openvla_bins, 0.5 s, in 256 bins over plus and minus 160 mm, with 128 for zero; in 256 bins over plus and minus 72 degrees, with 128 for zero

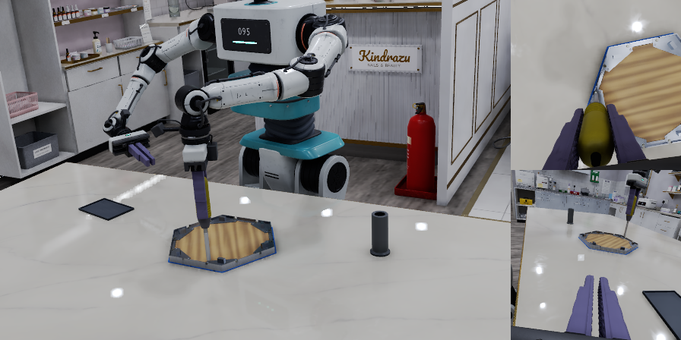R -339 -28 2029, 58 45 -68, -81 25 -53, 8. L -120 92 1464, 7 94 33, 1 -34 94, 34. Base. Camera 721, -7 -94 -34

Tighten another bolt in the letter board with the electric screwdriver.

128 128 128 128 128 128 18 128 128 128 128 128 128 48 128 128 128
